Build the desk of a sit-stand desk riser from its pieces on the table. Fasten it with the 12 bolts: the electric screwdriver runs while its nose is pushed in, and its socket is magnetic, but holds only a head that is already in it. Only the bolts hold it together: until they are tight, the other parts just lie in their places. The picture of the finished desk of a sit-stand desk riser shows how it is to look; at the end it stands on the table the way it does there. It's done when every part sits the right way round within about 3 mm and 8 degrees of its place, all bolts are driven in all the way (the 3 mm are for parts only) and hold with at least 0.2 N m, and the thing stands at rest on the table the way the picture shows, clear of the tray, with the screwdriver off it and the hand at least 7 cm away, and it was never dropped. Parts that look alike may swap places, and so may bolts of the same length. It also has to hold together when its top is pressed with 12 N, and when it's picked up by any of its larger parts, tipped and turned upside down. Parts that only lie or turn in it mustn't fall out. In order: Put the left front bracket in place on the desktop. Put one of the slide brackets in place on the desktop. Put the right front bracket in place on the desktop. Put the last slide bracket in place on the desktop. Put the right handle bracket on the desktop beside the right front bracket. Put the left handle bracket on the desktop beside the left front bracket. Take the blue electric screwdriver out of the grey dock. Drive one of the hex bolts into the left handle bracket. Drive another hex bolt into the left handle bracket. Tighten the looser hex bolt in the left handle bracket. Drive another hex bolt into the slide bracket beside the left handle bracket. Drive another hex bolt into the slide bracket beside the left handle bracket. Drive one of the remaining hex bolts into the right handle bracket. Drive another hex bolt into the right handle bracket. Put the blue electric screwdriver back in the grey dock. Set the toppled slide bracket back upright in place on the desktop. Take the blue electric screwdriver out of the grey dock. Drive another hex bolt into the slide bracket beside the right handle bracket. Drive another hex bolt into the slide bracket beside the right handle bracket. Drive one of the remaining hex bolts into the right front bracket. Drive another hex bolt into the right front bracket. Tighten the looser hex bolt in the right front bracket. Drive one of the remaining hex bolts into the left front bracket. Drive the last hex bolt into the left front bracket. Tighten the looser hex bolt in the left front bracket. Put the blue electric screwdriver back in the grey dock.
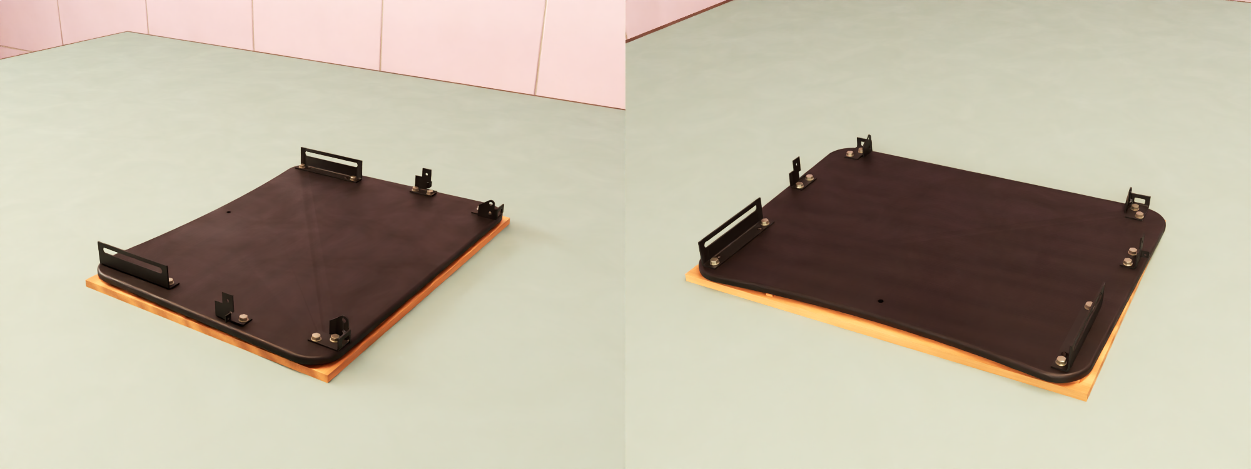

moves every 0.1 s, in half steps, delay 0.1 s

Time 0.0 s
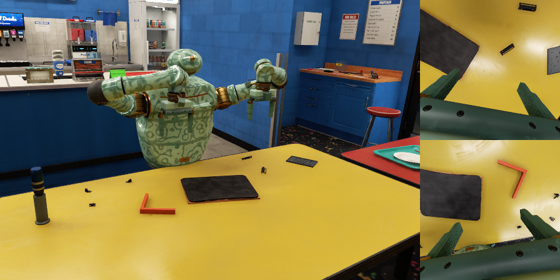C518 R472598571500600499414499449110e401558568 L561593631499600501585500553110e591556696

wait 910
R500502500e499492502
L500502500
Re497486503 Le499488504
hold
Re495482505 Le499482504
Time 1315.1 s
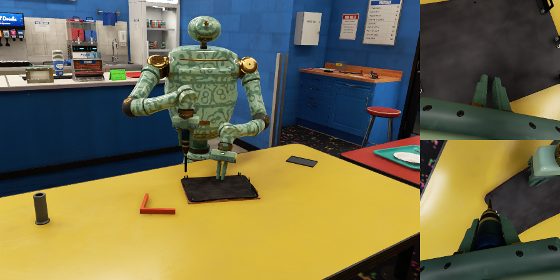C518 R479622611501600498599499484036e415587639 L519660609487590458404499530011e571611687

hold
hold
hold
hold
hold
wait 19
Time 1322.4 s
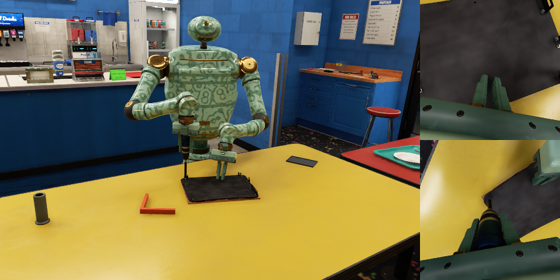C518 R479629610500600498599499484036e416591641 L519660609487590458404499530011e571611687

R500502500
R501502502
R500502500
R500502500
R498502501
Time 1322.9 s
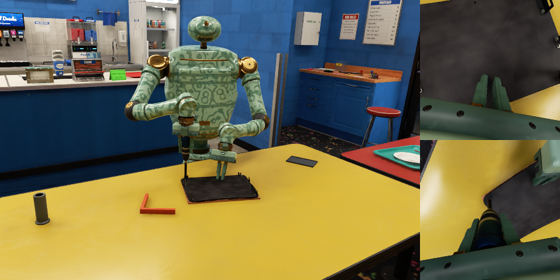C518 R479630610501600498599499484036e416592642 L519660609487590458404499530011e571611687

R500498500 L500500500500500500500
hold
hold
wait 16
R499498502
hold
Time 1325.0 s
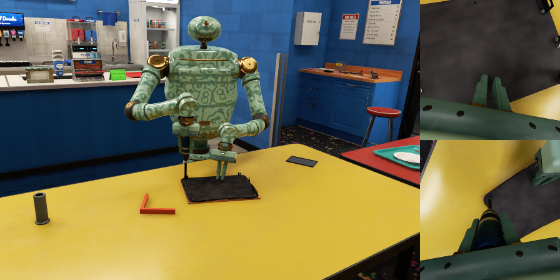C518 R479630610500600498599499484036e416592642 L519660609487590458404499530011e571611687

hold
hold
R499500502
hold
hold
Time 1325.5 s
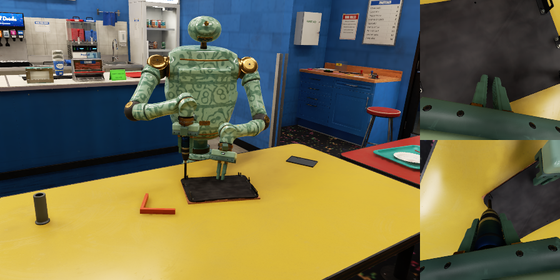C518 R479630610501600498599499484036e416592642 L519660609487590458404499530011e571611687

R501500502
R501502502
R500504500
R500506500
R500508500
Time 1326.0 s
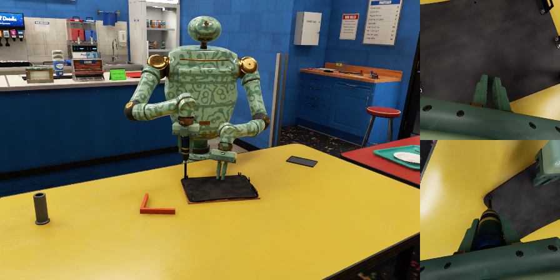C518 R479630610501600498599499484036e416592642 L519660609487590458404500530011e571611687

hold
R500506500
hold
hold
hold
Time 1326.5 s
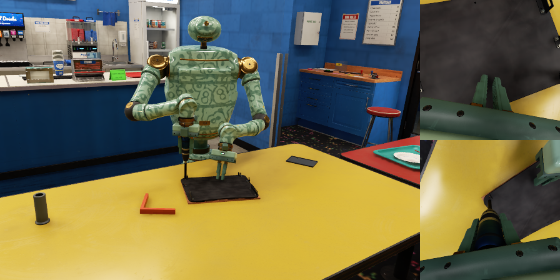C518 R479631610500600498599499484036e416592642 L519660609487590458404500530011e571611687

hold
hold
hold
hold
hold
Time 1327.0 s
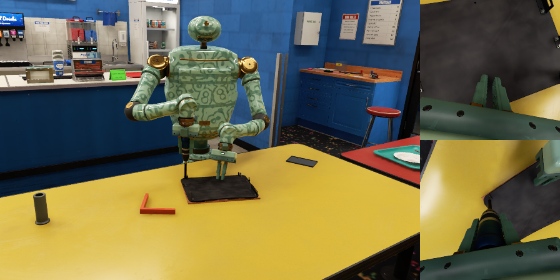C518 R479631610500600498599499484036e416592642 L519660609487590458404500530011e571611687

hold
hold
hold
hold
hold
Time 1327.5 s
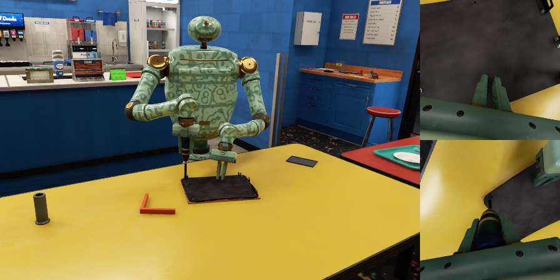C518 R479631610500600498599499484036e416592642 L519660609487590458404500530011e571611687

hold
hold
hold
hold
hold
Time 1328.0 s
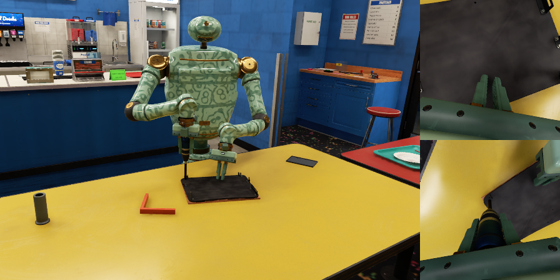C518 R479631610500600498599499484036e416592642 L519660609487590458404500530011e571611687

hold
hold
hold
hold
hold
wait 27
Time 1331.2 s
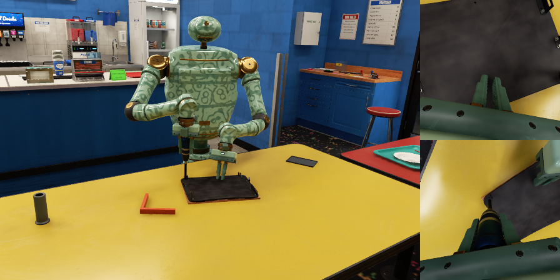C518 R479631610500600498599499484036e416592642 L519660609487590458404500530011e571611687

hold
hold
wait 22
R500502500
R500492500
R498474501
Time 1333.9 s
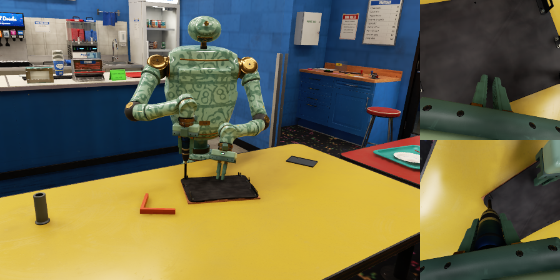C518 R479630610500600498599500484036e416592642 L519660609487590458404500530011e571611687

R496444499
R493424496
R495448497
R499480498
L500492500
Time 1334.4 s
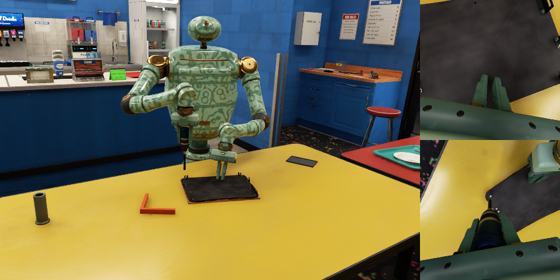C518 R478619610500600498599499484036e414583637 L519660609487590458404500530011e571611687

R501496502 L500480500
L500458500
L498436501
L498420501
L504416501
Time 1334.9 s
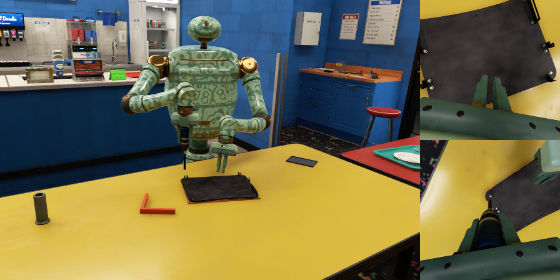C518 R478619610500600498599499484036e414583637 L519649609486590458405499530011e572610686

L523422502504498499500
L547432504508496500500e522484490
L572442506510494499500
L589452509512492499500
L597458513513490501500
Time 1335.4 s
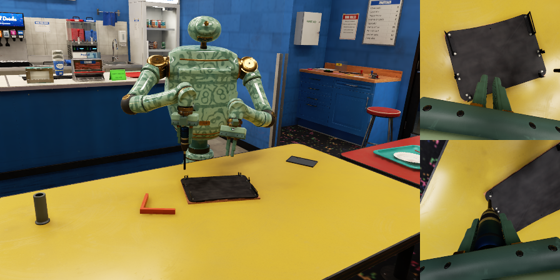C518 R478619609500600498599499484036e414583637 L532630609488592463403498526011e578605682

L596466520513490501503
L597478528512492499500e560480523
L596490534510492499496
L596496541510492499500
L598498542510494497500
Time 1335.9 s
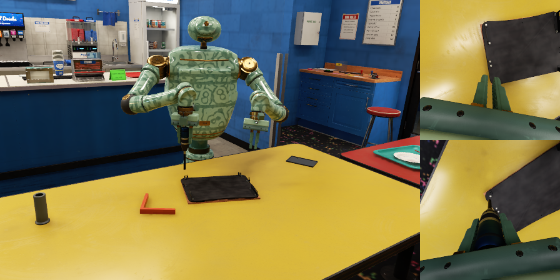C518 R478619609500600498599499484036e414583637 L558624616491595471402496518010e595599688

L599500544510494497500e556480553
L597500546510492499500
L593500554510492499500
L587500562508494498500
L579500570508494498500e543472575
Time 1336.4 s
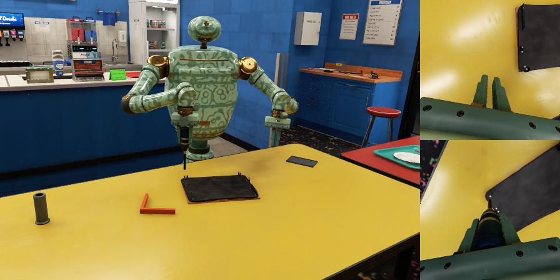C518 R478619609500600498599499484036e414583637 L584624630493597478401496511010e611593703

L574502575508494498500
L573502580508496498500
L573502580508494500500
L576502581508494500500e531444585
L576504581508494498500
